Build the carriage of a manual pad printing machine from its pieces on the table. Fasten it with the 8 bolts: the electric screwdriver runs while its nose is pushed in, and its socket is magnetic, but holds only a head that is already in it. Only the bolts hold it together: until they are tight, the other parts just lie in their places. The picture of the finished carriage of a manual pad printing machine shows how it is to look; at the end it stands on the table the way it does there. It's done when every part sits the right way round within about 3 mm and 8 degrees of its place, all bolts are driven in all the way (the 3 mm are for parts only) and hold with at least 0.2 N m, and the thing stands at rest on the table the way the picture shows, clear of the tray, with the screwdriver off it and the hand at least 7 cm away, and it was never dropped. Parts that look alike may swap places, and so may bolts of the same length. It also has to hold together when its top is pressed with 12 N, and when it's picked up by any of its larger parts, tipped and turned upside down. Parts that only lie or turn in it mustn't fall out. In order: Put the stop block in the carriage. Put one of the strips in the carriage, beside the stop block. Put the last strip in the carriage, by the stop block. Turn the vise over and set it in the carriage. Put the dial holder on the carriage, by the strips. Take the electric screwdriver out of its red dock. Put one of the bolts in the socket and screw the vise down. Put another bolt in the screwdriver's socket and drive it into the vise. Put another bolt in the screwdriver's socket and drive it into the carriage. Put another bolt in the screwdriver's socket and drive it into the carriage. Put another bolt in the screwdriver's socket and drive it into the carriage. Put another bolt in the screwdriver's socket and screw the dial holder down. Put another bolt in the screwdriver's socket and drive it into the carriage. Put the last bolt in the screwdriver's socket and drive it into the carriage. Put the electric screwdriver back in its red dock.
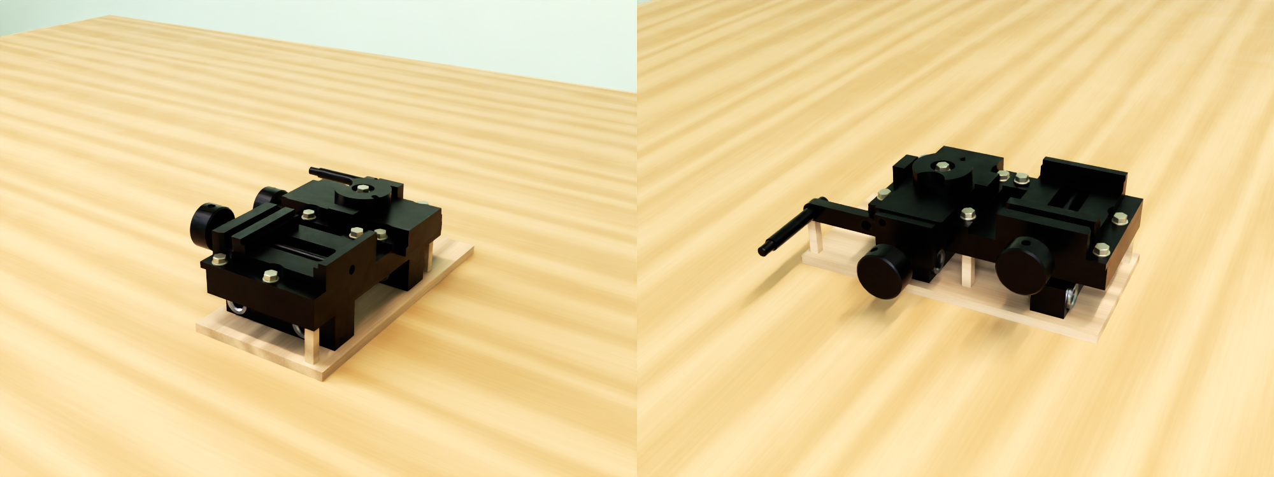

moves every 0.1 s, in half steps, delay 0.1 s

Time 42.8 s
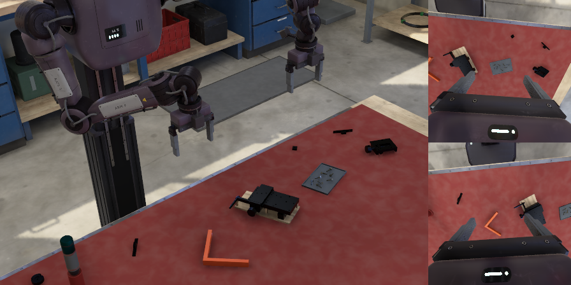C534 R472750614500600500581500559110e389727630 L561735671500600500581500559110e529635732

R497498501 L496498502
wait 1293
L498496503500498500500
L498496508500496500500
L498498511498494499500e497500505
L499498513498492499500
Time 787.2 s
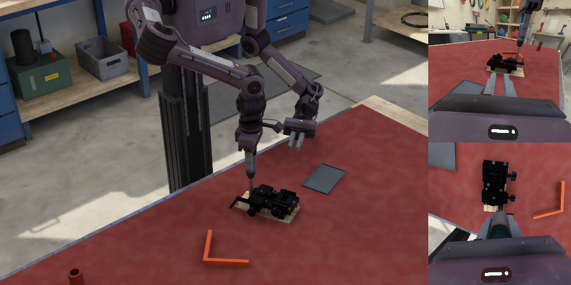C534 R515774622499600500468500405034e454665612 L553792667468515406405500532016e528737767

hold
R496514502
hold
hold
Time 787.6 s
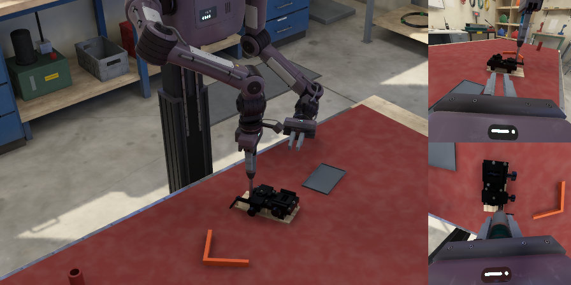C534 R515775622500600500468499405034e454665612 L553792667468515406405500532016e528737767

hold
hold
R497514501
hold
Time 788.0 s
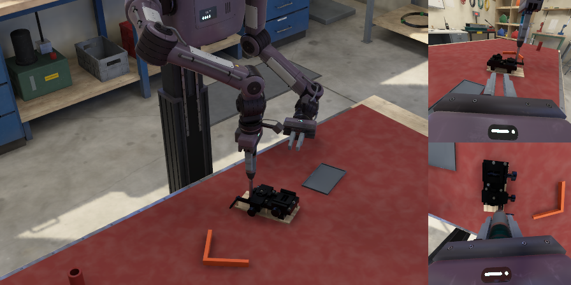C534 R515775622499600500468500405034e454665612 L553792667468515406405500532016e528737767

hold
hold
hold
R497514501
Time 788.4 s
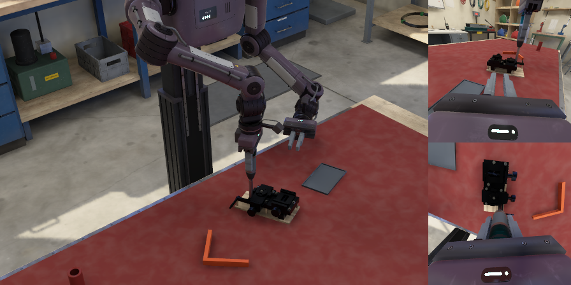C534 R515775622500600500468500405034e454666612 L553792667468515406405500532016e528737767

hold
hold
R496516502
hold
hold
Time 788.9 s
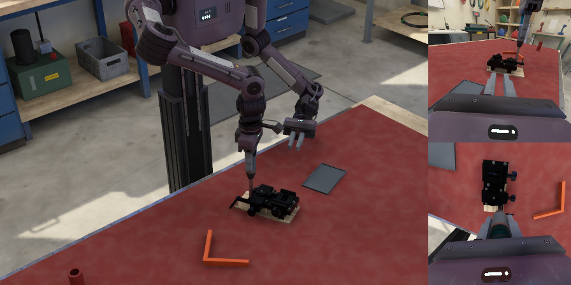C534 R515775622500600500468500405034e454666612 L553792667468515406405500532016e528737767

hold
hold
hold
hold
Re450610505
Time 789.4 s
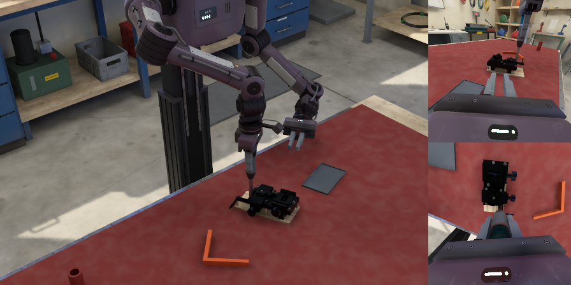C534 R515775622500600500468500405034e454666612 L553792667468515406405500532016e528737767

hold
hold
hold
hold
